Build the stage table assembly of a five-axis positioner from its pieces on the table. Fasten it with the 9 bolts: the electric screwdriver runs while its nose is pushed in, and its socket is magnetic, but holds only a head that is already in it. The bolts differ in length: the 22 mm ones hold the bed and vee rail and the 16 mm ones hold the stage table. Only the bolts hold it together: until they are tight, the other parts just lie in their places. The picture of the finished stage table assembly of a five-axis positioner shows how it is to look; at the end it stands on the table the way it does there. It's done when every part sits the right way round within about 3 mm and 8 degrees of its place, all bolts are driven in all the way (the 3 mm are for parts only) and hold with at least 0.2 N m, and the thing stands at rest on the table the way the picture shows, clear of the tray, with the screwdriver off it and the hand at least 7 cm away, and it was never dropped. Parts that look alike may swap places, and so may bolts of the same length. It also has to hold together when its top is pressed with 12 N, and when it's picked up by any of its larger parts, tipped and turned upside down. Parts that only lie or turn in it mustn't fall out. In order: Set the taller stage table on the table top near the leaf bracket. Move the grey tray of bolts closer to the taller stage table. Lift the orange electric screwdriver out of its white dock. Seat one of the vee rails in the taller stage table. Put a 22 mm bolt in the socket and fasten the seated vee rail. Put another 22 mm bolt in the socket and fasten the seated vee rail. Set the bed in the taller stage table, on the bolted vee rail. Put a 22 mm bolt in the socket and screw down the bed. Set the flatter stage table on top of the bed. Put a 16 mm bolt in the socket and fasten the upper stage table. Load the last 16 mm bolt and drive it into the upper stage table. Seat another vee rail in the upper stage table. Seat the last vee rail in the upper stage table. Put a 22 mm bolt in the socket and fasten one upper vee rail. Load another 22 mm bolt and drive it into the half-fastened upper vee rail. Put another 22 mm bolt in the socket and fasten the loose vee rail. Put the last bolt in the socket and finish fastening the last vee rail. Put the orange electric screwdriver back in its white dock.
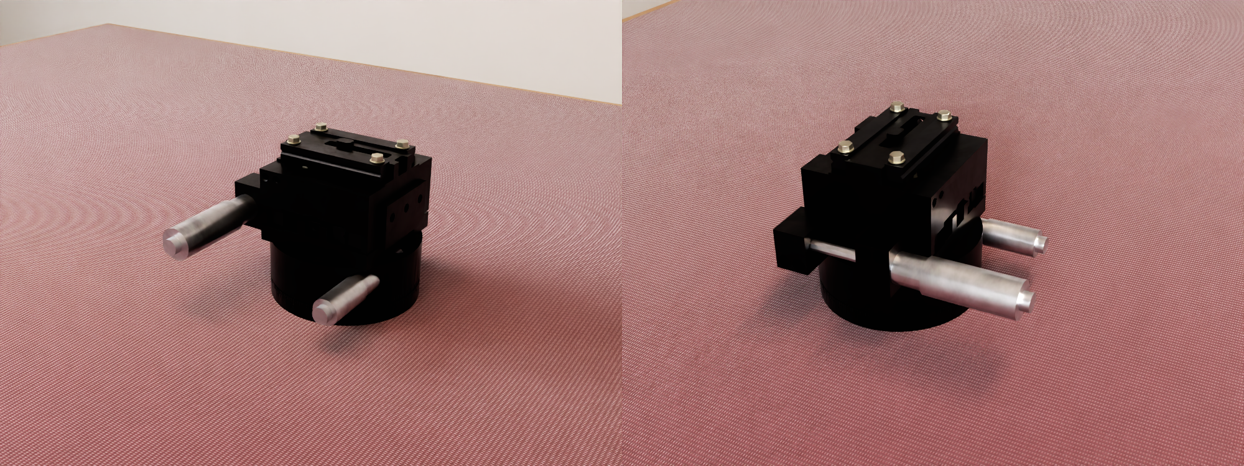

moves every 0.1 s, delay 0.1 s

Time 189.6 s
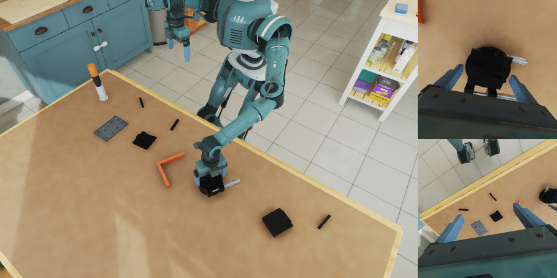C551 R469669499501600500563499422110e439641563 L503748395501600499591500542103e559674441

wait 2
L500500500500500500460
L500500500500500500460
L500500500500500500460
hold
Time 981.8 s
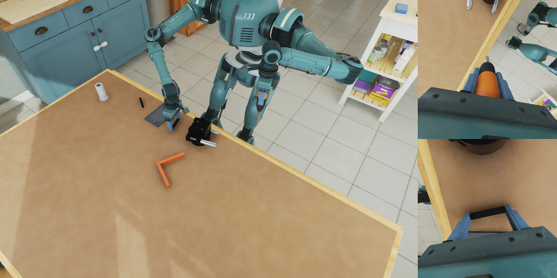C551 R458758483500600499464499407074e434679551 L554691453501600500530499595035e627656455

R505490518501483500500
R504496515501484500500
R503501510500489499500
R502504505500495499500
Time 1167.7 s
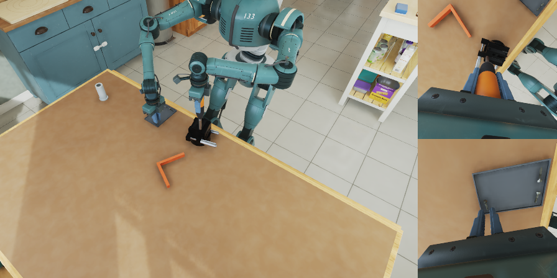C551 R436755483500600501554499584013e431669552 L492702453501600500529500596035e566655447

hold
hold
L500506500
hold
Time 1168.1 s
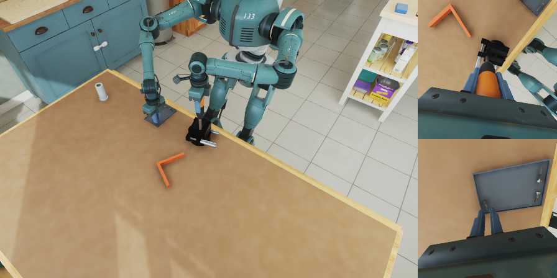C551 R436755483500600501554499584013e431669552 L491702453501600500529500596036e566655447

hold
hold
hold
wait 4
Le500519500
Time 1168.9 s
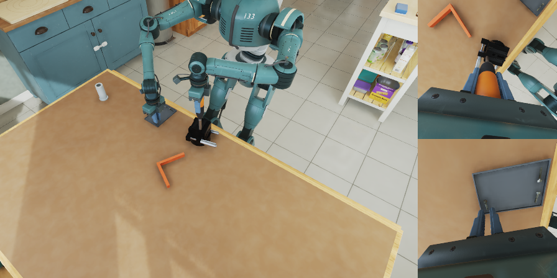C551 R436755483500600501554499584013e431669552 L491702453501600500529500596036e566655447

Re500500500
Le501509500
L501507500
hold
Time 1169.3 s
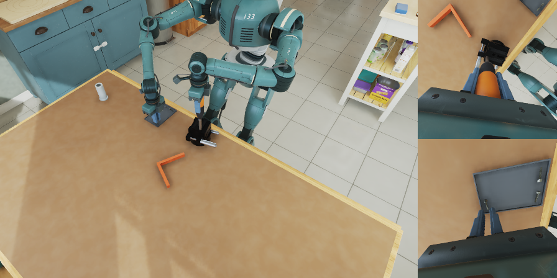C551 R436755483500600500554500584013e431668552 L491702453501600500529500596036e566658447

hold
hold
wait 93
R498502501 L500502499
R495505503 L500495499
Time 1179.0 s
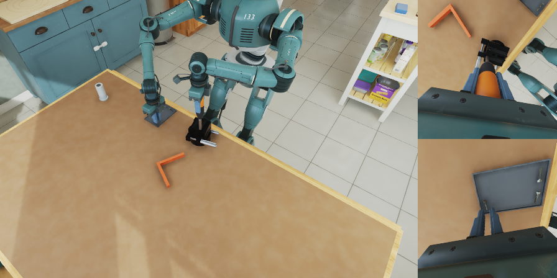C551 R436755483500600501554499584013e431669552 L491702453501600499529500596036e566659447

R493507504 L500490500
R494507504500499500500 L500488500
R497506503 L500485500
R498506501 L500490501
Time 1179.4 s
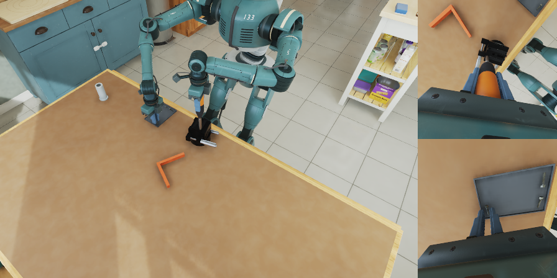C551 R433758484500600501553499585013e430670553 L491698453501600500529500596036e565657447

R499505500 L500494500
R500503500 L500496500
hold
hold
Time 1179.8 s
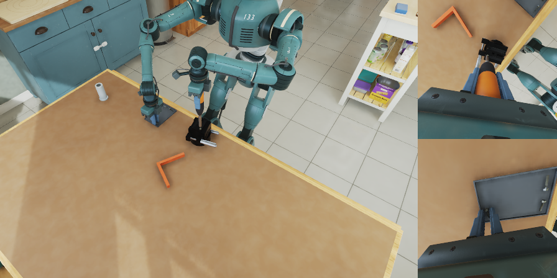C551 R433759485500600501553499585013e431671553 L491696453501600500529499596036e565656447

R500500500500500500495 L500499500
hold
hold
hold
